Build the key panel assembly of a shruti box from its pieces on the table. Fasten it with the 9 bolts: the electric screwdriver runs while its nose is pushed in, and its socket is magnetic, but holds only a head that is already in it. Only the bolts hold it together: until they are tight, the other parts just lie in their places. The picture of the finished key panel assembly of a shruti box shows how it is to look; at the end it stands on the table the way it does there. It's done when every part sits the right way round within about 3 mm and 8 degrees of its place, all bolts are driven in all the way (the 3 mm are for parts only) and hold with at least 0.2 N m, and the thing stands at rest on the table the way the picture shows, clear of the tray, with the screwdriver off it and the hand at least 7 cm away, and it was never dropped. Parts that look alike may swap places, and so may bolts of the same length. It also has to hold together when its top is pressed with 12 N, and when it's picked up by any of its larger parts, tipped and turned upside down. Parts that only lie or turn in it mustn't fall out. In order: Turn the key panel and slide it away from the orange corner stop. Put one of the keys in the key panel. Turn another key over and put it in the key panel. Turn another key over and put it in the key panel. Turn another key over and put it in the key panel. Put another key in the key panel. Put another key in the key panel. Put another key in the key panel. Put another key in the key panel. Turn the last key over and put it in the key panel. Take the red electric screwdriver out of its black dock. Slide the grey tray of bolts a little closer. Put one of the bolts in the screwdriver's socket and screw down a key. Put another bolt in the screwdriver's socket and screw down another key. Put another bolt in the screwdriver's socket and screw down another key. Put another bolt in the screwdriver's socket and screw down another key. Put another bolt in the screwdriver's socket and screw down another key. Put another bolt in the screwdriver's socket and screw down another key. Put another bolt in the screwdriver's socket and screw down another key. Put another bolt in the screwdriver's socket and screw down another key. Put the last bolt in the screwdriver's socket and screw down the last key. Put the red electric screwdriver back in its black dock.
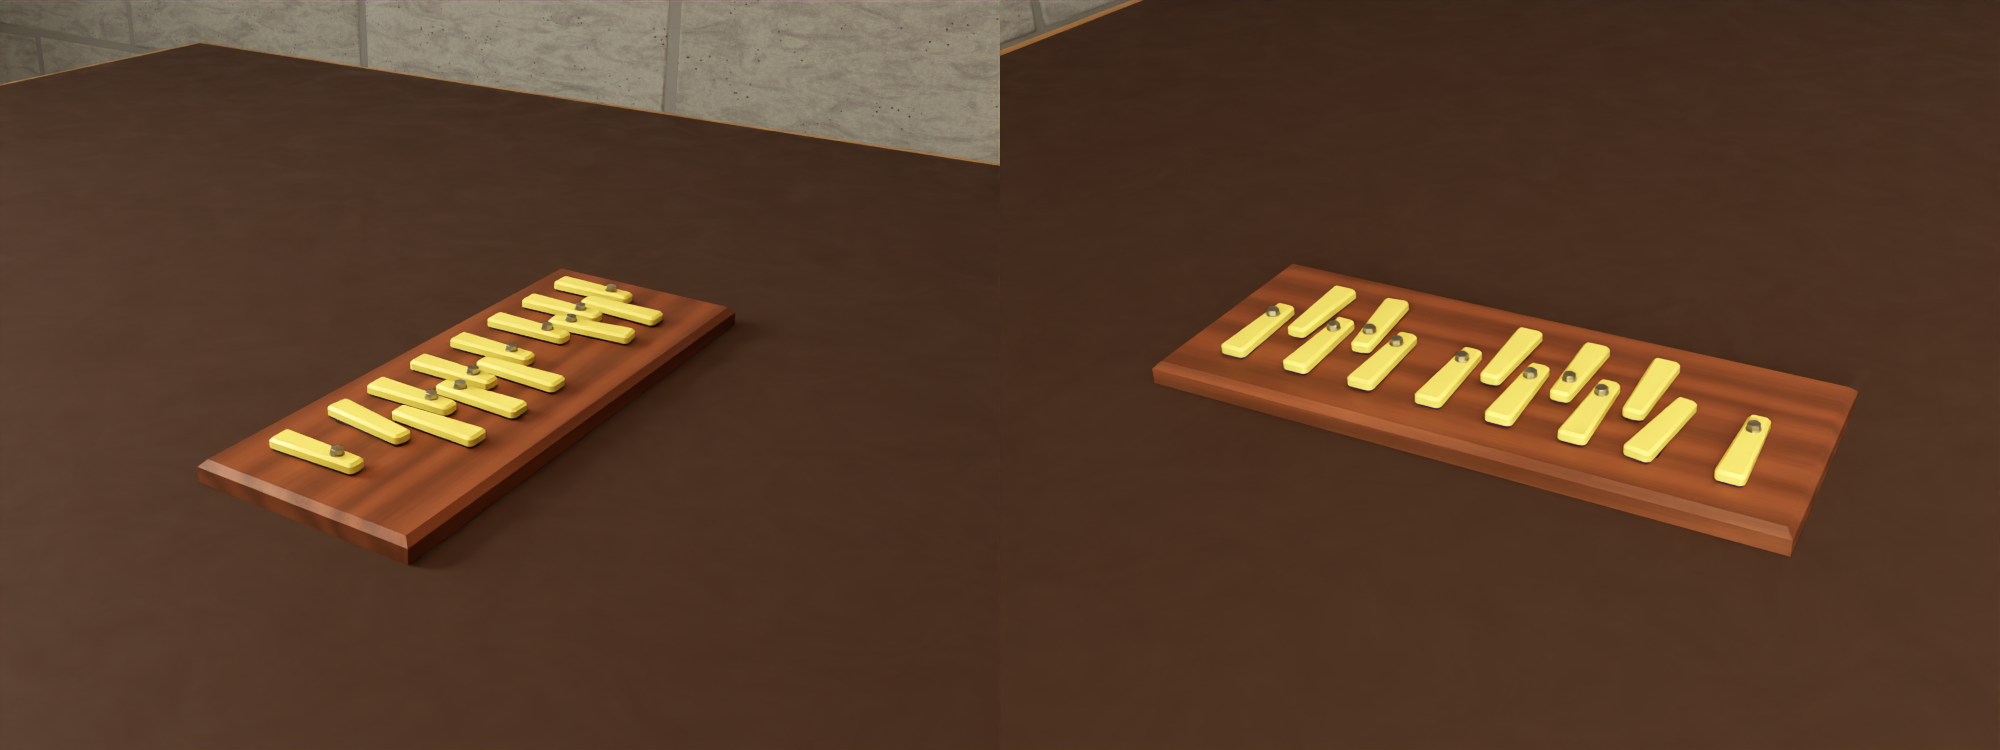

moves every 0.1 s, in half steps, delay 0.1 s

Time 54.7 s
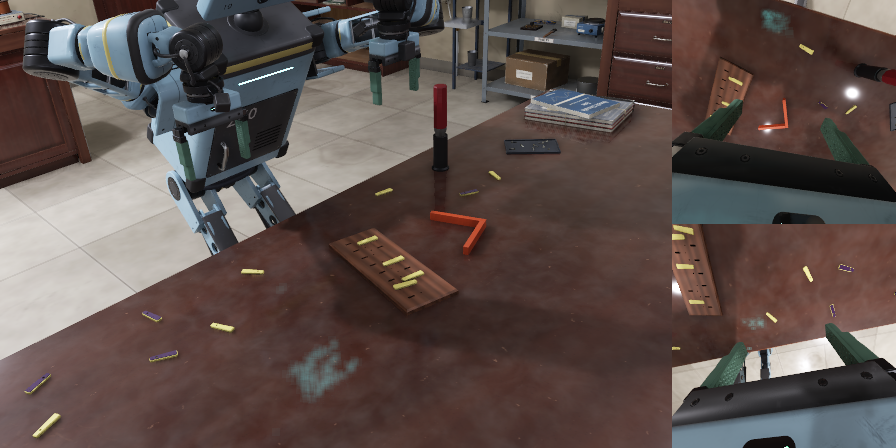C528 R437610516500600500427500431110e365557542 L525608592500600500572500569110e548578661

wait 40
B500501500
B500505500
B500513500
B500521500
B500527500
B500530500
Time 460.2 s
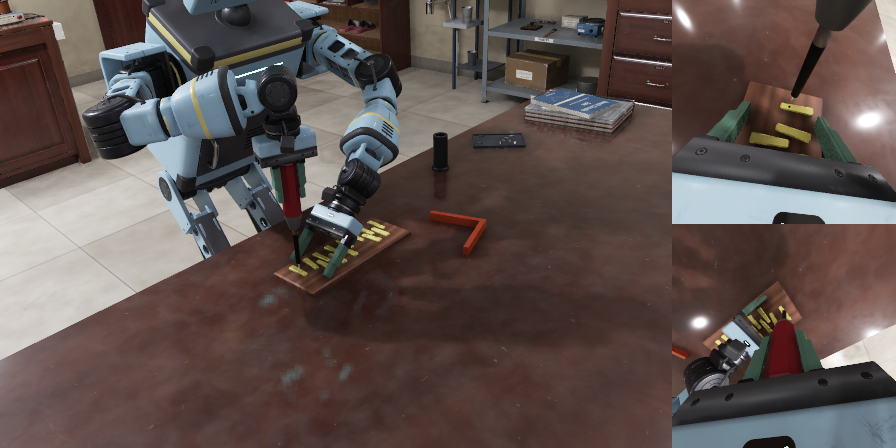C528 R467633524499600500408499460033e392590524 L472676528447564444428500569089e517607626

hold
hold
hold
hold
hold
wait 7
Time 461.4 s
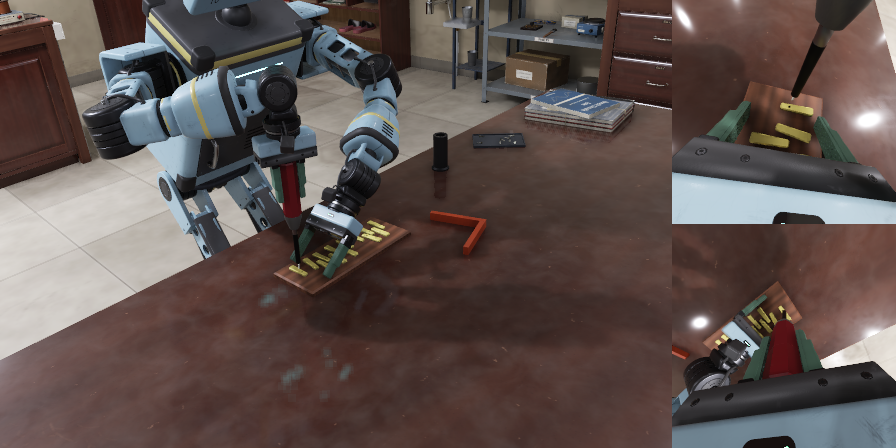C528 R467633524499600500408499460033e392590524 L472676528447564444428500569089e517607626

hold
hold
hold
hold
hold
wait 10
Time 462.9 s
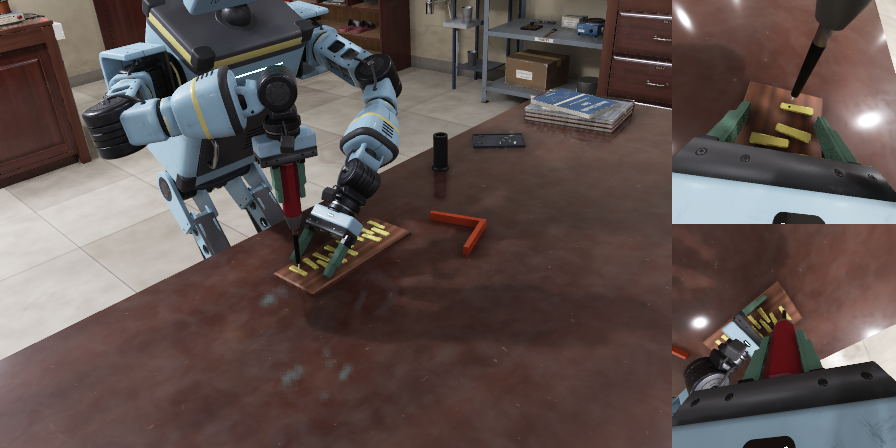C528 R467633524499600500408499460033e392590524 L472676528447564444428500569089e517607626

hold
hold
hold
hold
hold
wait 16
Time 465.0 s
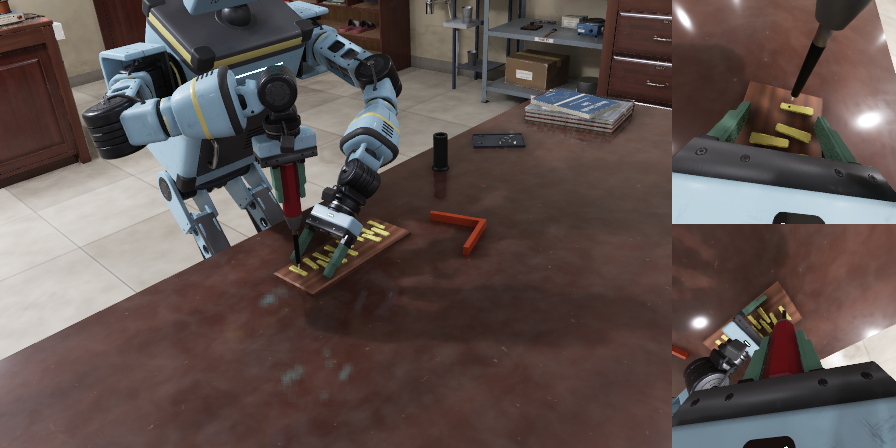C528 R467633524499600500408499460033e392590524 L472676528447564444428500569089e517607626

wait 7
R501500502
R503504503
R505508503
R505508505
R503506503
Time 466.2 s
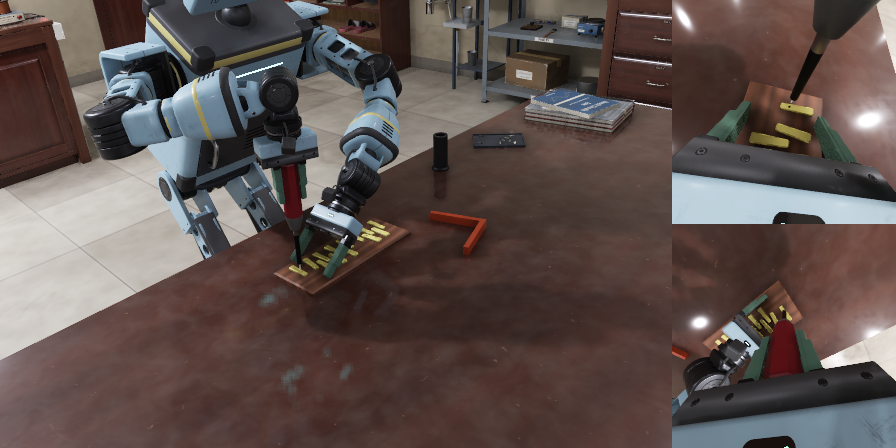C528 R468634525499600500408499460033e392591524 L472676528447564444428500569089e517607626

R502504501
R502504501
R500502500
R500502500
hold
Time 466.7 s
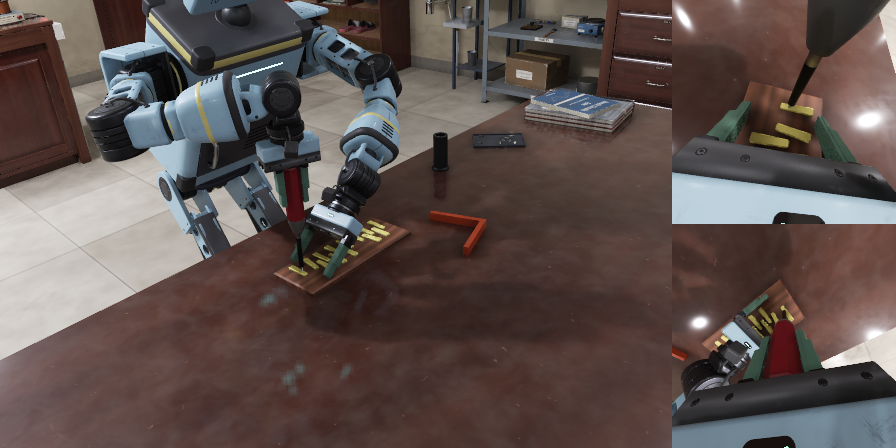C528 R469635525499600500408499460033e393591525 L472676528447564444428500569089e517607626

R499500498
R499500498
R499502498
hold
R499500498
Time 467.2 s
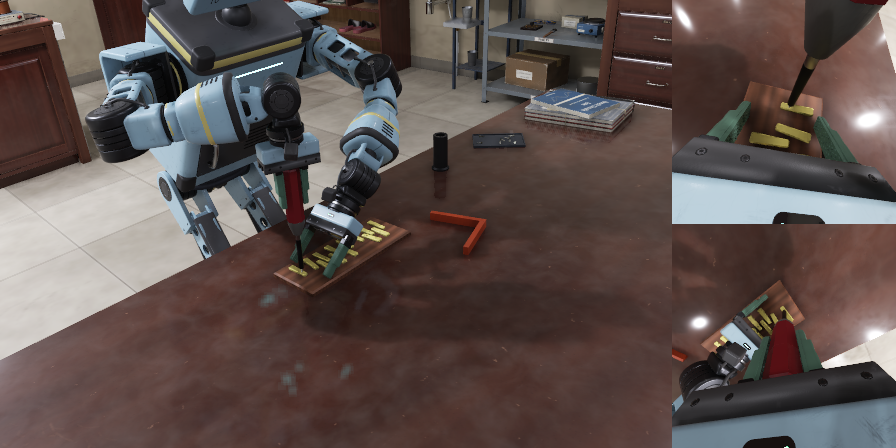C528 R468636525499600500408499460033e393592524 L472676528447564444428500569089e517607626

R500502500
R500502500
R500502500
hold
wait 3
Re507546502
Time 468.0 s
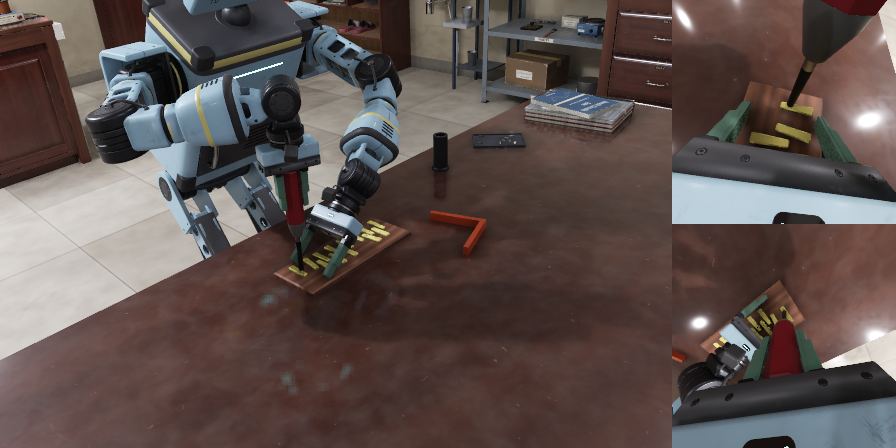C528 R468637525499600500408499460033e392592524 L472676528447564444428500569089e517607626

hold
hold
hold
hold
hold
R502500499
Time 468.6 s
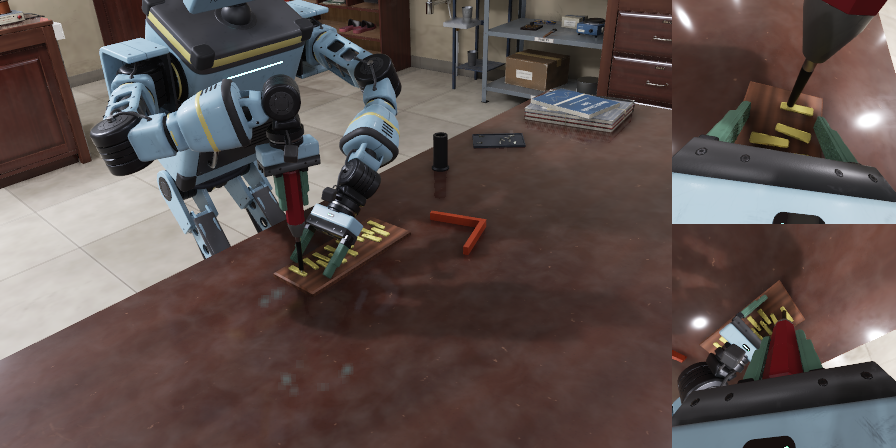C528 R468637525499600500408499460033e393598525 L472676528447564444428500569089e516607626

hold
R502498501
R502500501
R501500502
R498500501
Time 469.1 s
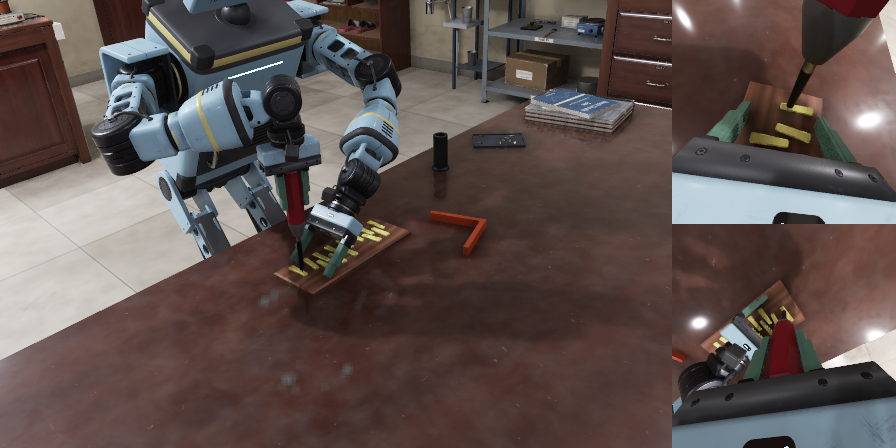C528 R469637525499600500408499460033e394598525 L472676528447564444428500569089e516607626

R496500501
R496500499
R497500497
R501500496
R501500496
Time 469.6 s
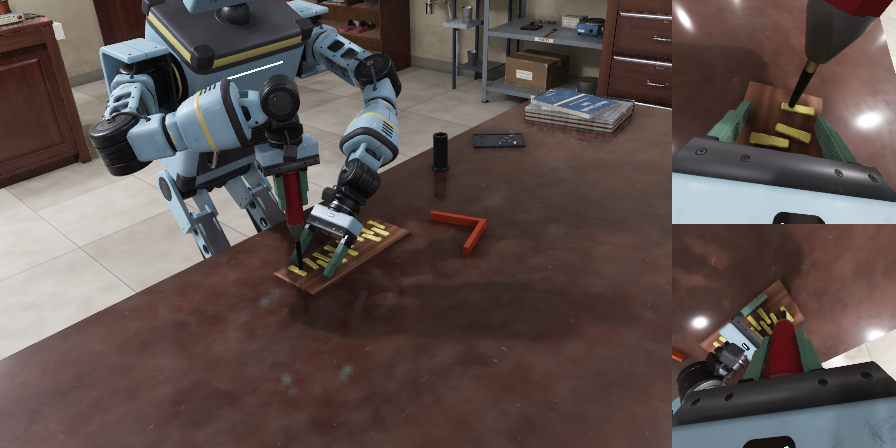C528 R468637525499600500408499460033e393598525 L472676528447564444428500569089e516607626

R503500497
hold
hold
R502498499
hold
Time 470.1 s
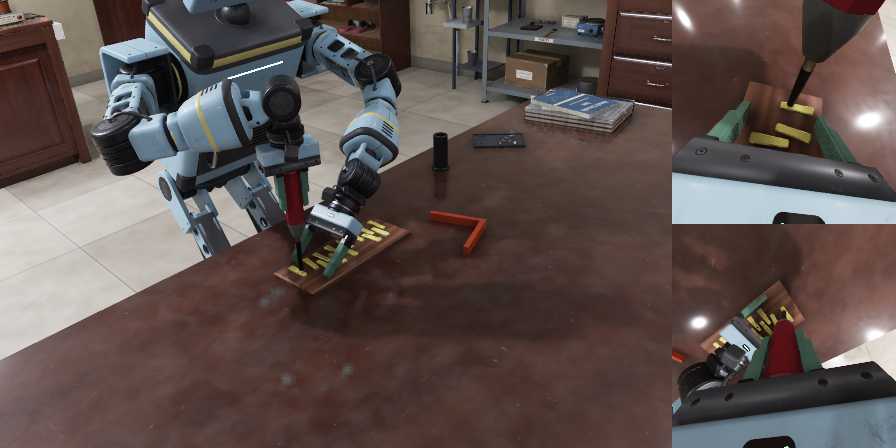C528 R468637525499600500408499460033e394598525 L472676528447564444428500569089e516607626

R501500502
hold
hold
hold
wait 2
Re507528502
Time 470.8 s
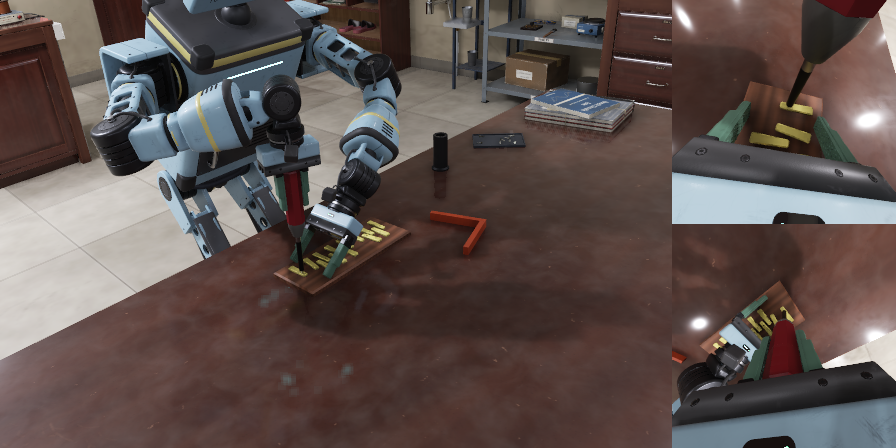C528 R468637525499600499408499460033e393598525 L472676528447564444428500569089e516607626

hold
hold
hold
hold
hold
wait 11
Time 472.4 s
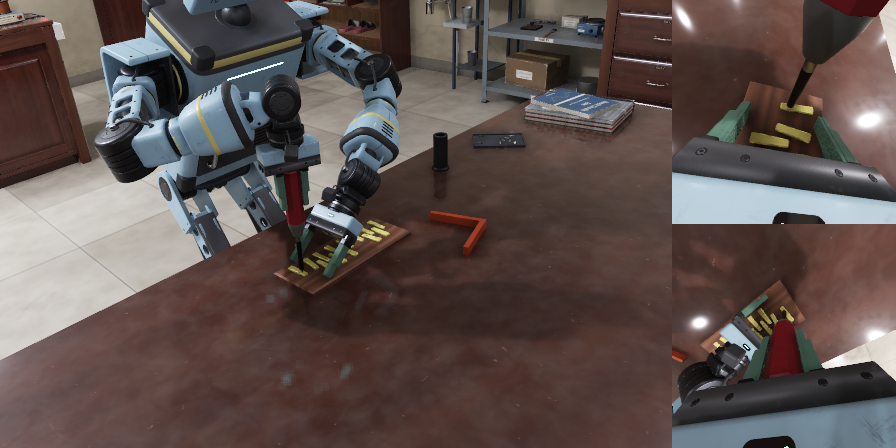C528 R468637525499600500408499460033e394602525 L472676528447564444428500569089e517607626

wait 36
R500504500
R500506500
R499508498
hold
R499506498
R500508500
hold
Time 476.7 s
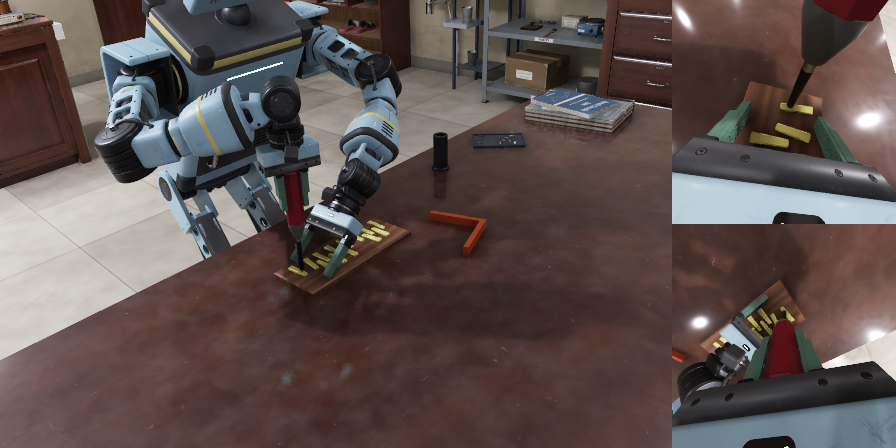C528 R468638525500600500408500460033e394602525 L472676528447564444428500569089e516607626

R499506498
hold
hold
R499508498
hold
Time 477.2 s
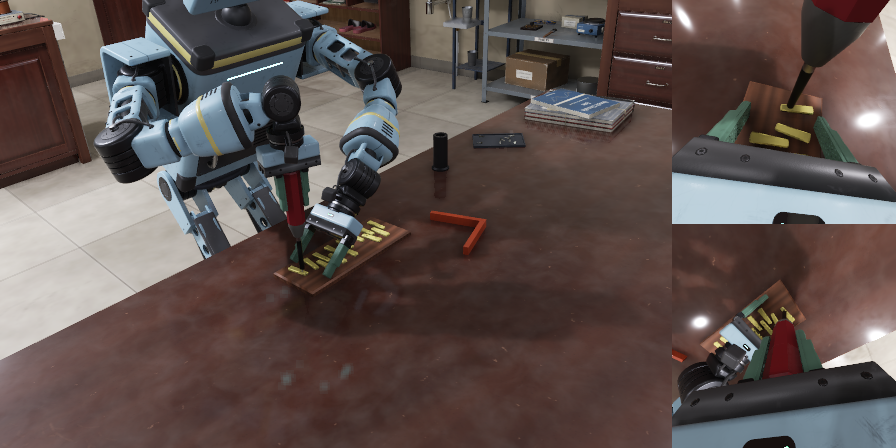C528 R469638525500600500408500460033e394602525 L472676528447564444428500569089e516607626

hold
hold
hold
hold
R499508498
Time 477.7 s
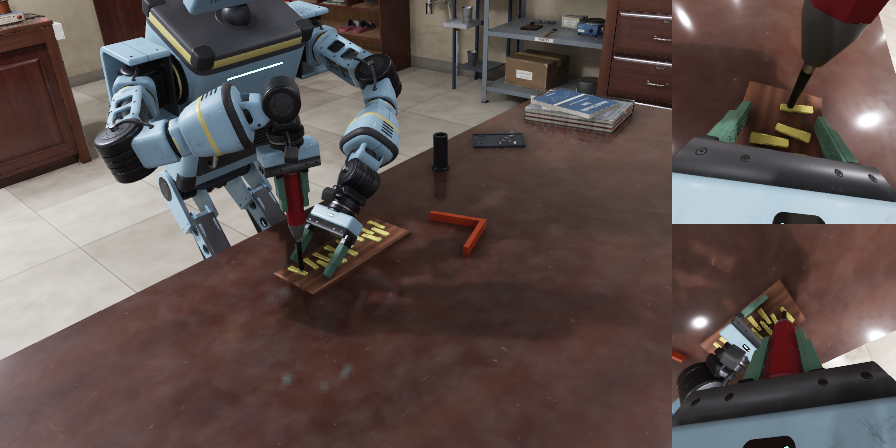C528 R468638525499600500408500460033e394602525 L472676528447564444428500569089e516607626

R499506498
hold
hold
hold
R499508498
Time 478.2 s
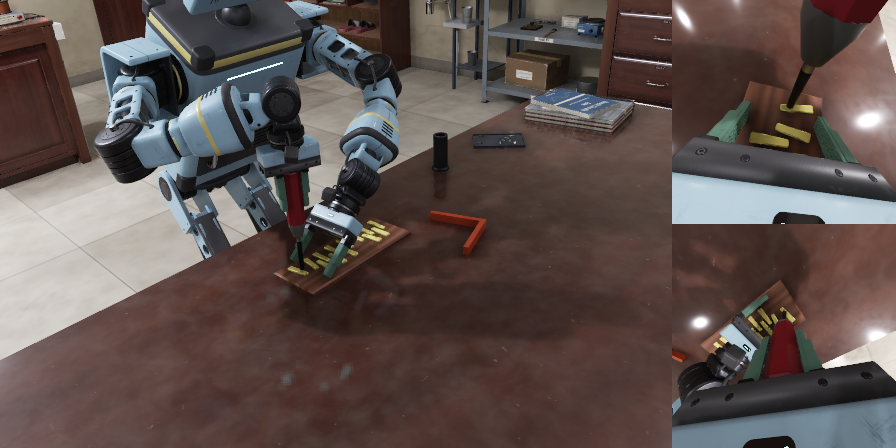C528 R469638525500600500408500460033e394602525 L472676528447564444428500569089e516607626

hold
hold
Re502518501
hold
hold
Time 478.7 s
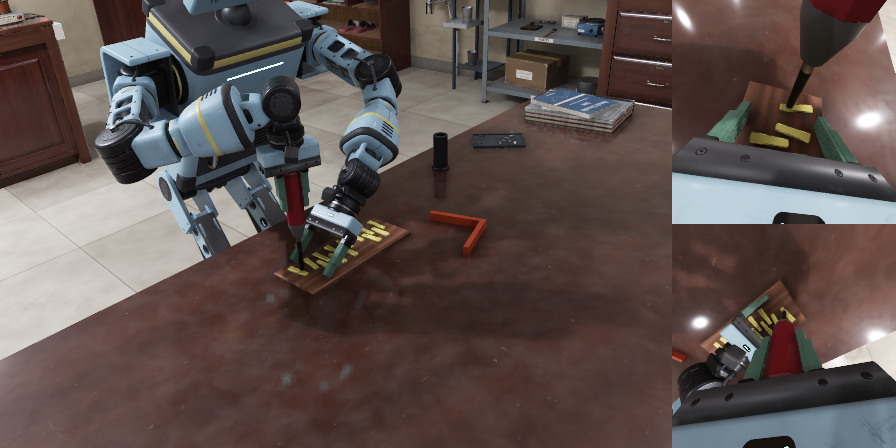C528 R469638525500600500408500460033e395603525 L472676528447564444428500569089e517607626

hold
hold
hold
hold
R500502500
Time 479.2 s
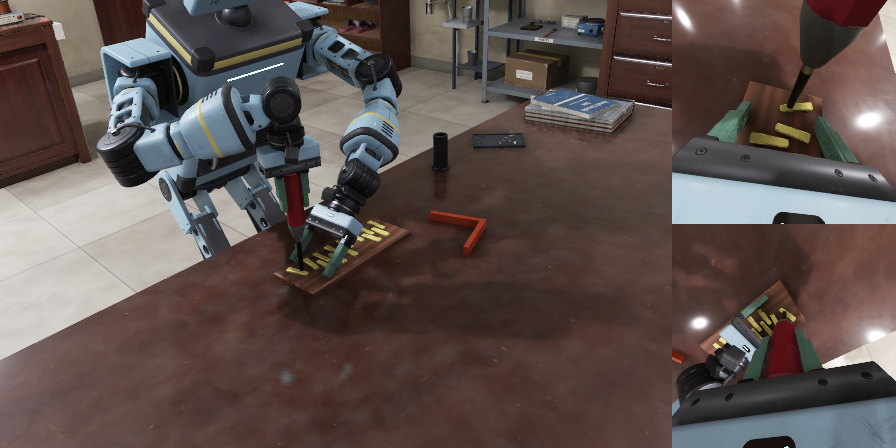C528 R469638525499600500408499460033e395604525 L472676528447564444428500569089e517607626

hold
R500502500
R499502498
R499500498
hold
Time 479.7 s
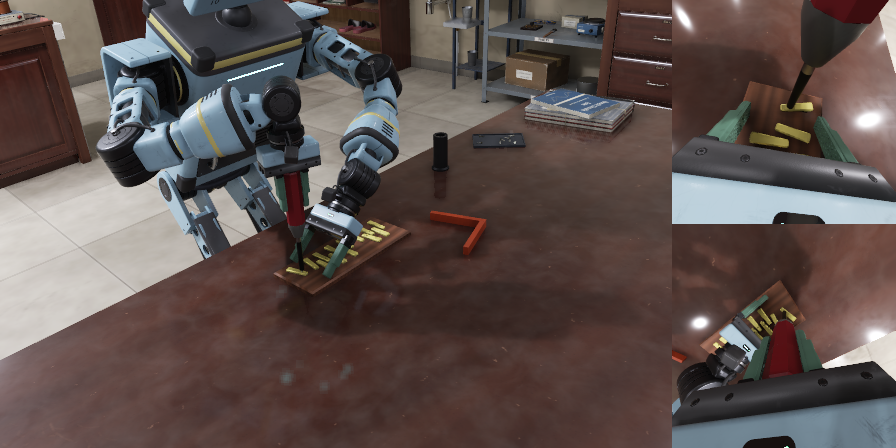C528 R469638525499600500408499460033e395604525 L472676528447564444428500569089e517607626

R499500498
hold
R501500498
hold
R502498499
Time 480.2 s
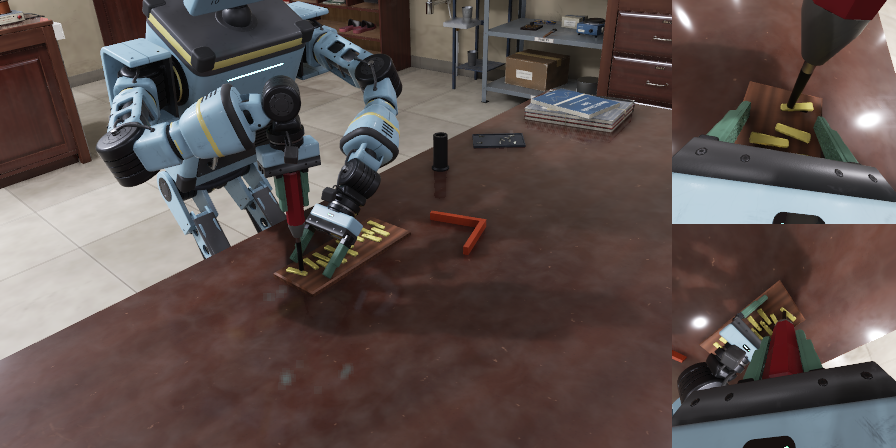C528 R468638525499600500408499460033e395604525 L472676528447564444428500569089e517607626

R500498500
R499500502
hold
R496500501
R496500499
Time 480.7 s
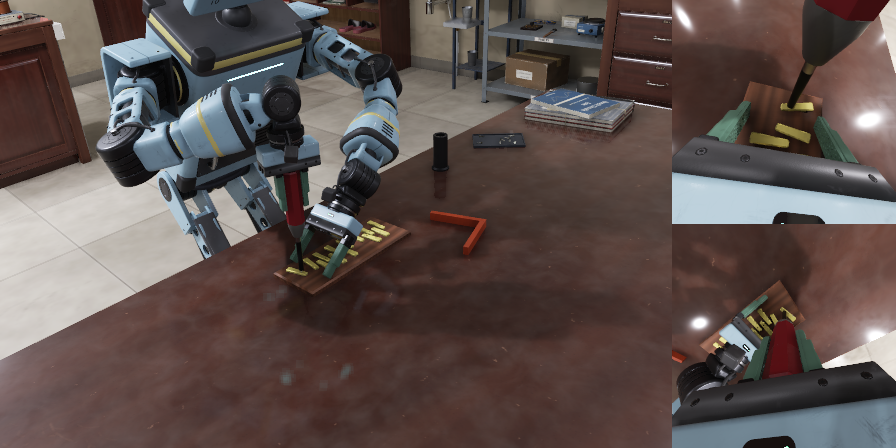C528 R468638525499600500408499460033e395604525 L472676528447564444428500569089e517607626

R497500497
R501502496
R500502494
R503502495
R505500496
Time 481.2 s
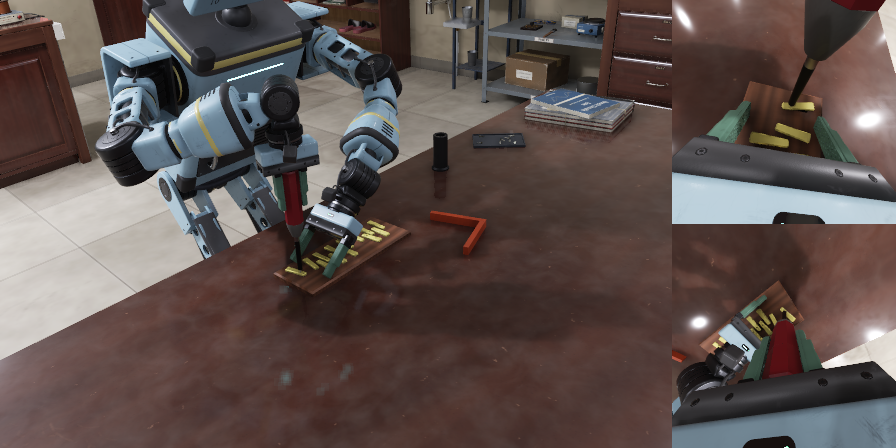C528 R468637525499600500408499460033e394603525 L472676528447564444428500569089e517607626

R506500500
R505500503
R501498504
R499498504
R497498505
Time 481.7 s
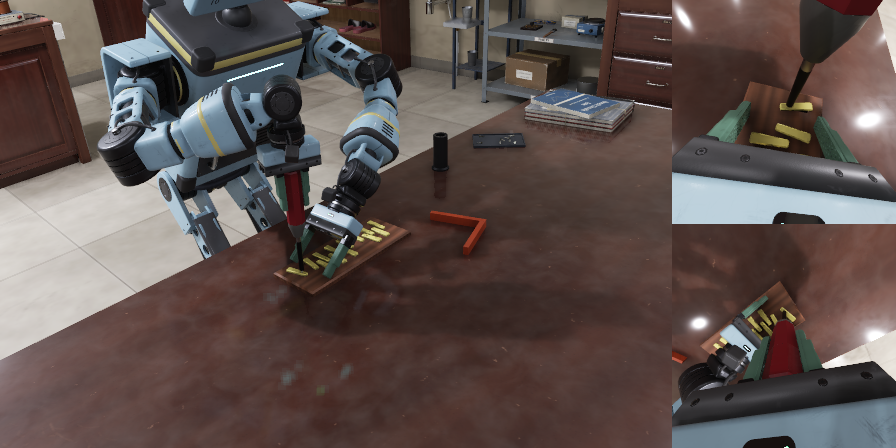C528 R469637525499600499408499460033e395603525 L472676528447564444428500569089e517607626

R497500503
R496500499
hold
R499500498
hold
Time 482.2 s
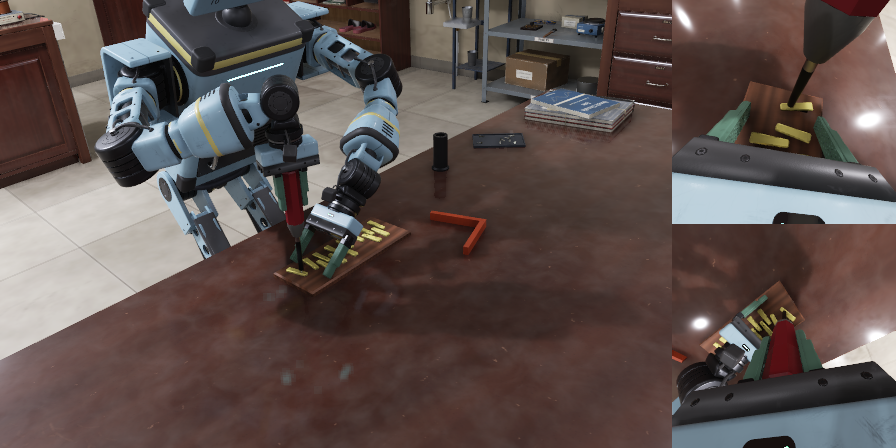C528 R468637525500600499408500460033e394604525 L472676528447564444428500569089e517607626

R501500498
hold
hold
hold
hold
hold
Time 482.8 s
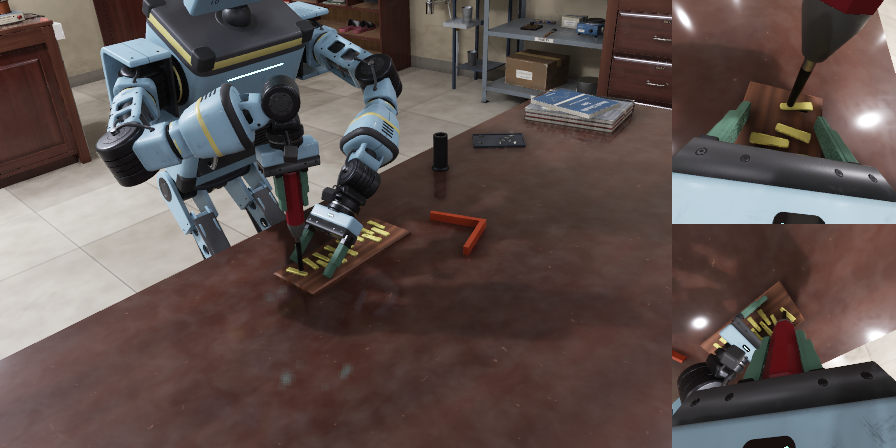C528 R468637525499600500408499460033e395604525 L472676528447564444428500569089e517607626

hold
hold
hold
Re503510503
hold
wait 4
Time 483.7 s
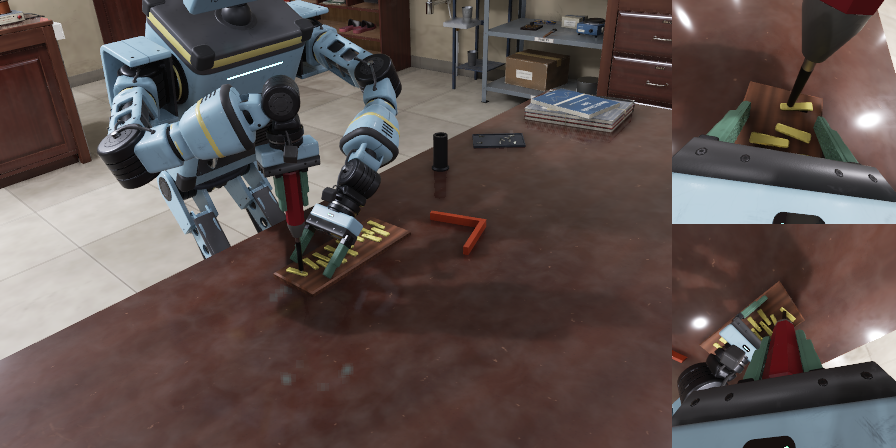C528 R468637525499600500408499460033e395605526 L472676528447564444428500569089e516607626

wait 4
L498502501
L498494501
L496488495501500502500
L496482485497500503500
L489486476493500506500
L483492468492500508500
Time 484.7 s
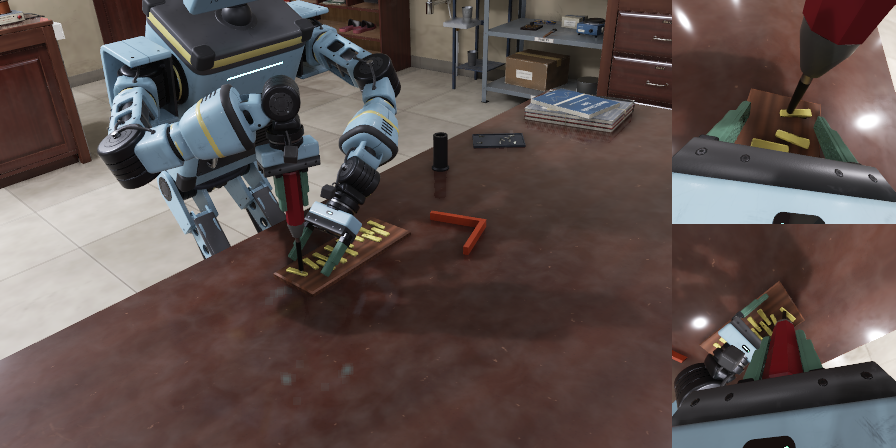C528 R468637525499600500408499460033e395605526 L471673525446562444428500569089e516607625

L481498464490500509500
L481500464490500509500
L488504472492498508500
L494510485
L499514496498500501500
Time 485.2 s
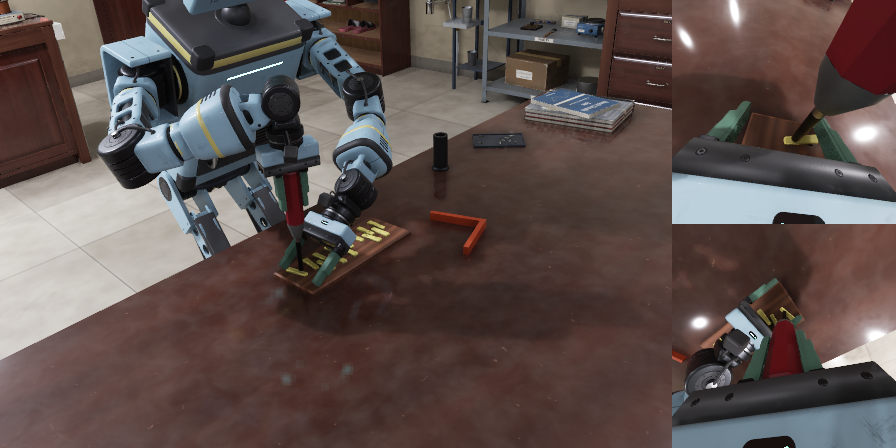C528 R468637525499600500408499460033e395605526 L466673517441553439428499569089e507616623

L500514500
L502510501
L503506503
L505504505
L506502507
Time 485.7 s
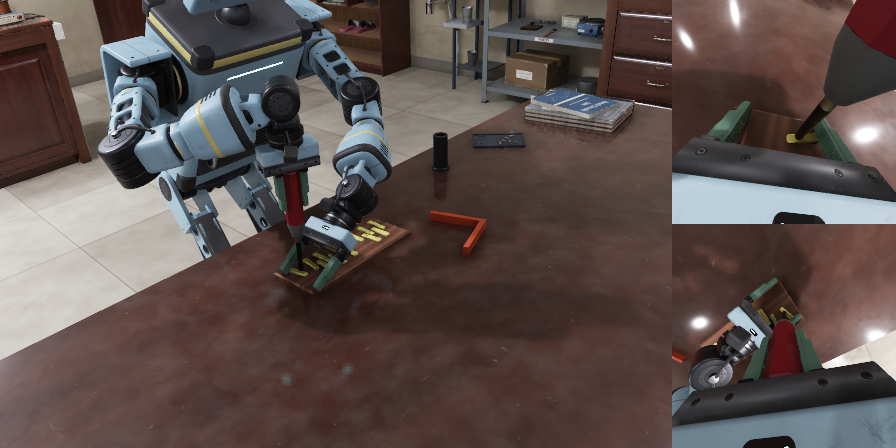C528 R468637525499600500408499460033e395605526 L467675517441553439428500569089e505619623

L506502507
L505502505
L505502505
hold
hold
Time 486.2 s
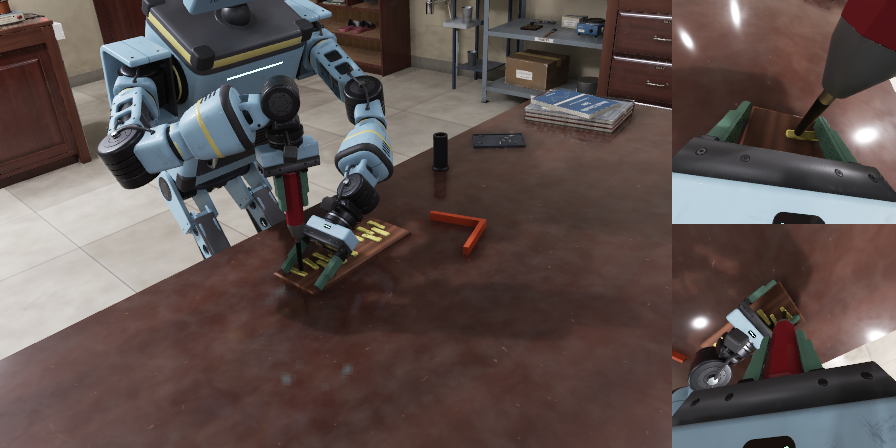C528 R468637525500600500408500460033e395605526 L467675518441553438427499569089e507619624

L502498501
L502494501
L502488501
L502484506501500498500
L504488515505500495500
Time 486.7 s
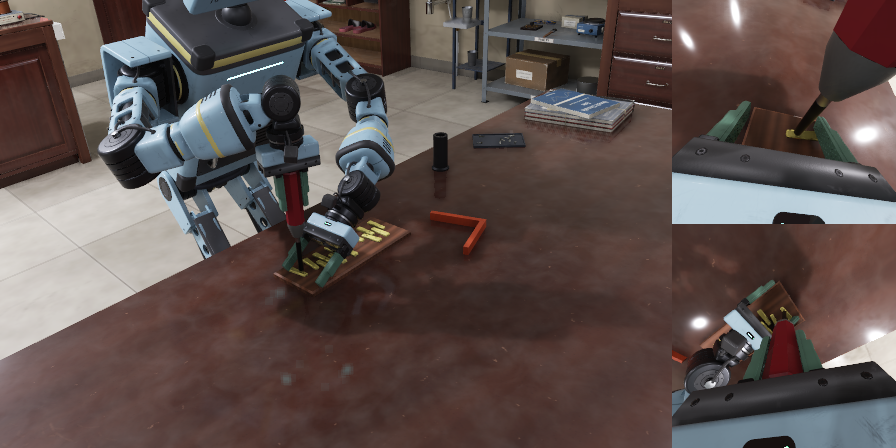C528 R468637525499600500408499460033e395605526 L468674518441553439428500569089e508618624

L511492526509500493500
L512498536510502491500
L514502536509502489500
L510508528510500491500
L507512519
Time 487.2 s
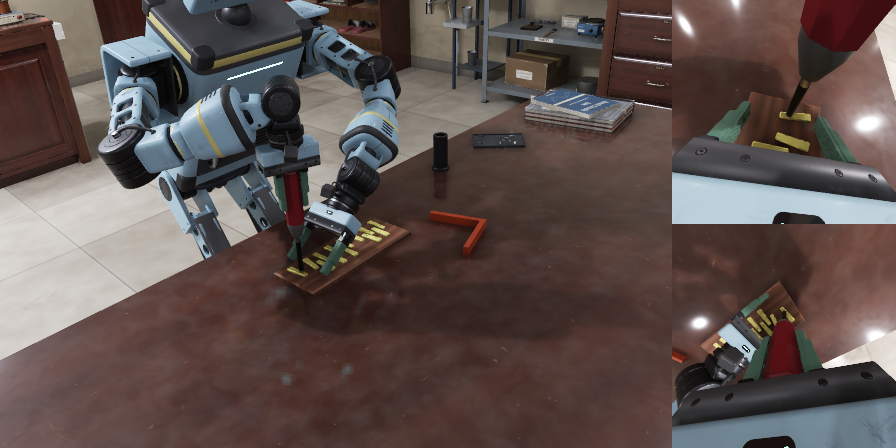C528 R468637525499600500408499460033e395605526 L470673525445561443428500569089e516608626

L502514508
L502516501502500499500
L500512500
L500508500
hold
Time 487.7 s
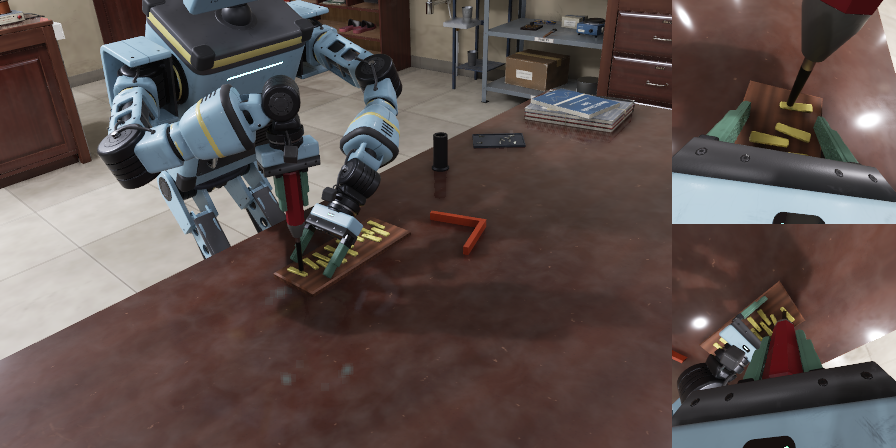C528 R468637525499600500408499460033e395605526 L472676528447564444427500569089e517607626

hold
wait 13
L499500502
L498492501
L497484490499500502500
L493482481495500505500
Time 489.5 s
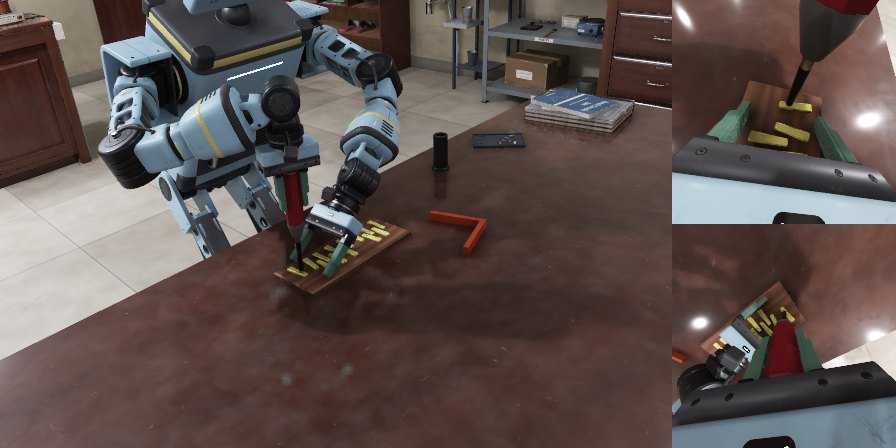C528 R468637525499600500408499460033e395605526 L472675528447564444428500569089e517607626

L486490471491500507500
L481496462490500509500
L483500463490500509500
L487502468490500509500
L490506480493500506500
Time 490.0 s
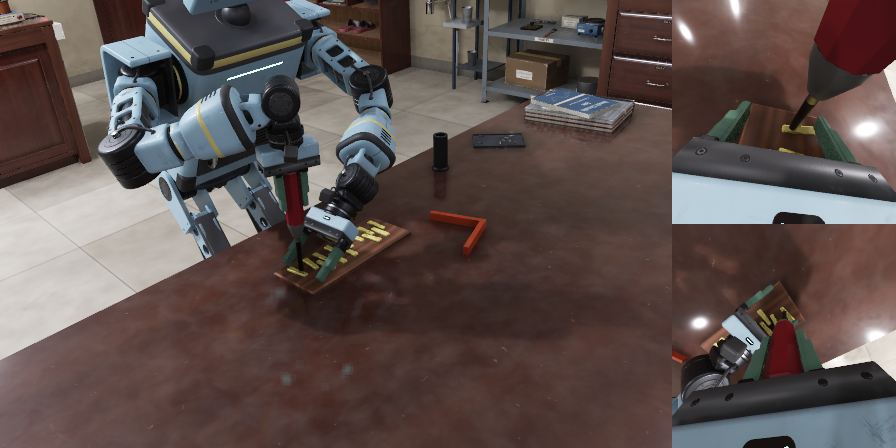C528 R468637525499600500408499460033e395605526 L468673520443556440428500569089e511614624

L495512491
L498512499
L500512500
L502508501
L503504503
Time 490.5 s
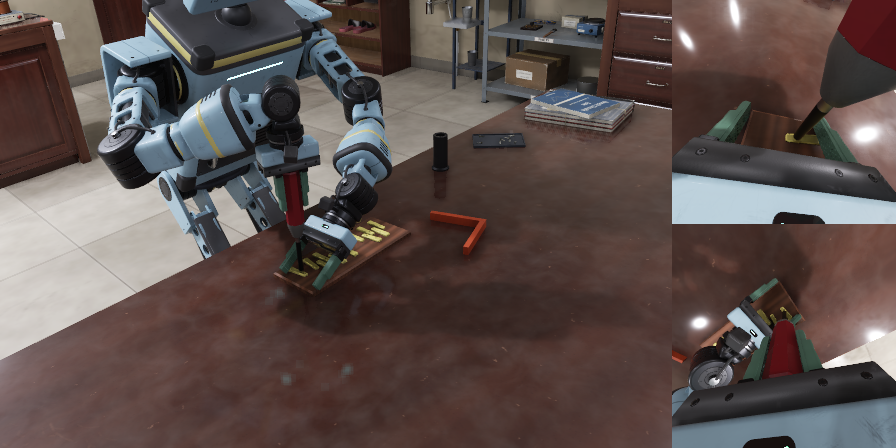C528 R468637525499600500408499460033e395605526 L467675517441553439428500569089e506619623

L505502505
L505502505
L504502505500500500500
hold
hold
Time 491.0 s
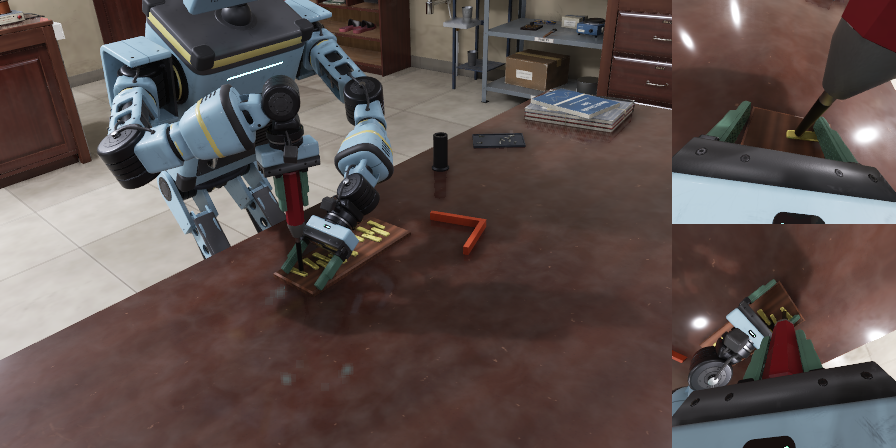C528 R468637525499600500408499460033e395605526 L468675518441553438427500569089e507619624

L501502504
L501500504
L501498502
L501492502
L501486502
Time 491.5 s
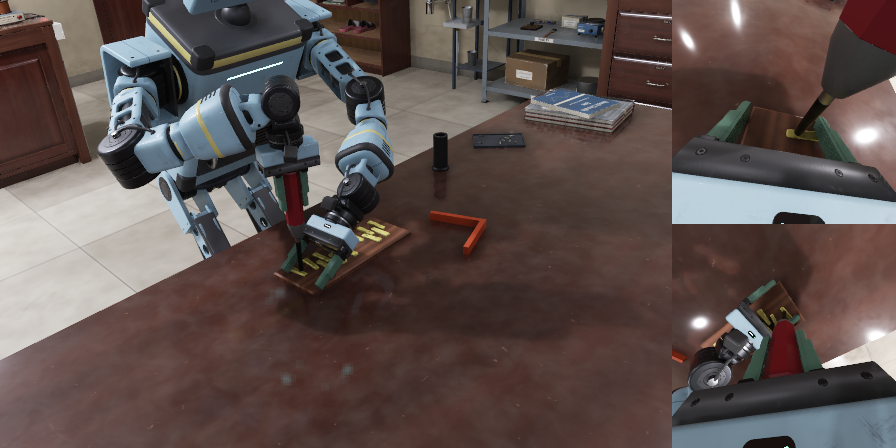C528 R468637525499600500408499460033e395605526 L468675518441552438427499569089e508619624

L503484510503502497500
L507490519507500494500
L512496530508500492500
L513500538511500489500e531448506
L514504534510500491500
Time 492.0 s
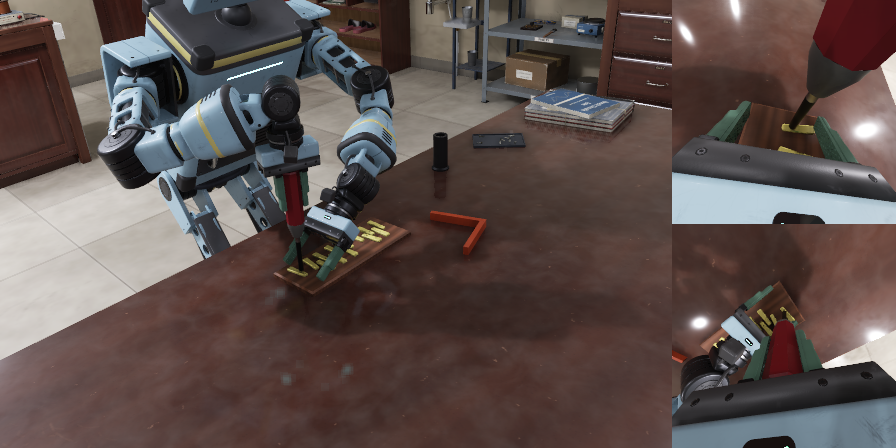C528 R468637525499600500408499460033e395605526 L469672522443557441428500569089e514612625

L511508524509500493500
L506514513
L501514504
L499516502
L500510500
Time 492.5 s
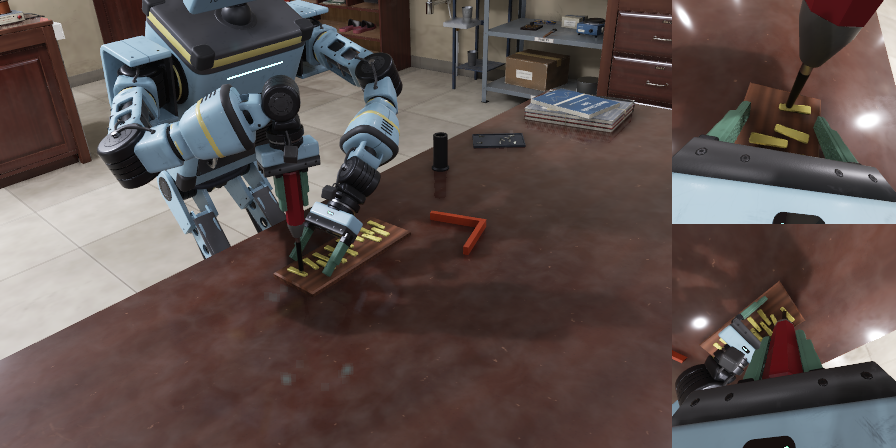C528 R468637525499600500408499460033e395605526 L471675528447564444427499569089e517607626

hold
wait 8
R500502500
R500506500
R500508500
R500508500
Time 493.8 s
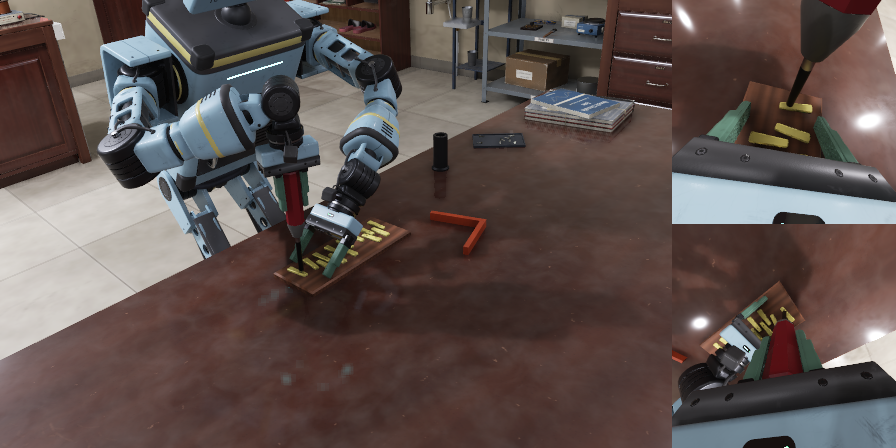C528 R468638525499600500408499460033e395605526 L471676528447563444427500569089e517608626

hold
hold
hold
R498508501
hold
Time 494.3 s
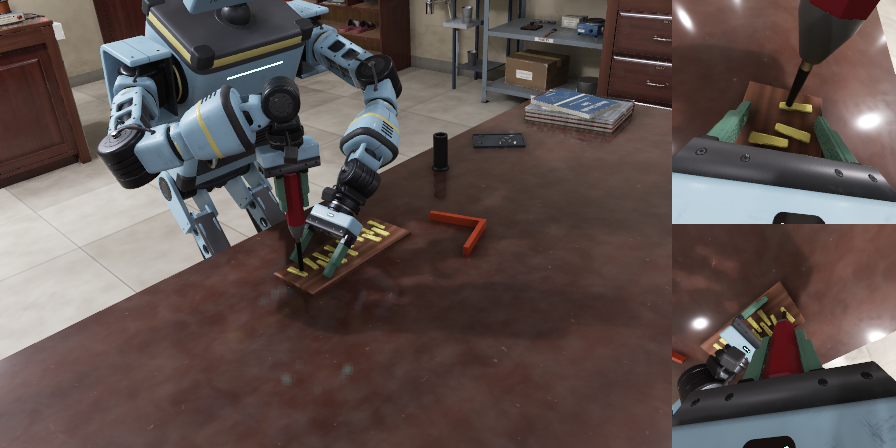C528 R468638525500600499408499460033e395605526 L471676528447563444427500569089e517608626

R500506500
hold
hold
hold
R498508501
